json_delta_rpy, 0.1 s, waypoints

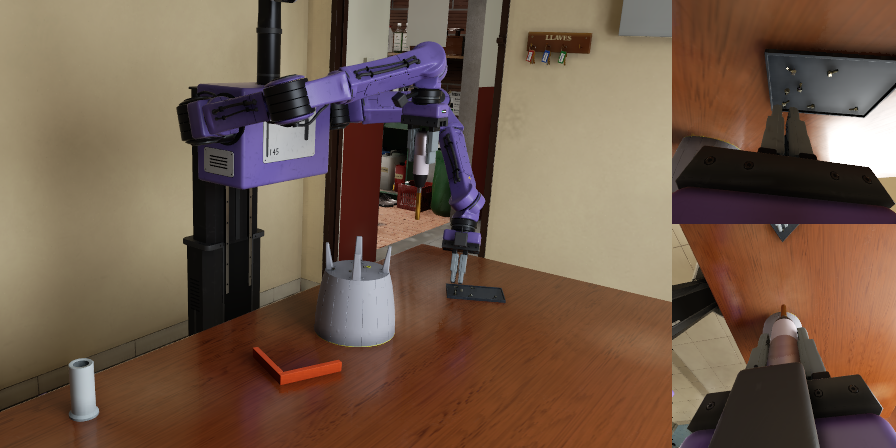R 501 36 377, 0 0 -100, 100 2 0, 35. L 525 217 44, 16 -41 -90, 92 38 -1, 8. Base. Camera 1288 -1297 619, -59 77 -26, 79 62 4

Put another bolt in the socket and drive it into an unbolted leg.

{"right": {"position": {"x": -0.7, "y": -0.3, "z": 1.7}, "rotation": {"roll": 0.1, "pitch": -0.2, "yaw": 0.4}, "grip": 0.27}, "left": {"position": {"x": -0.8, "y": -0.4, "z": -6.5}, "rotation": {"roll": 0.1, "pitch": -0.1, "yaw": 0.1}, "grip": 0.10}}
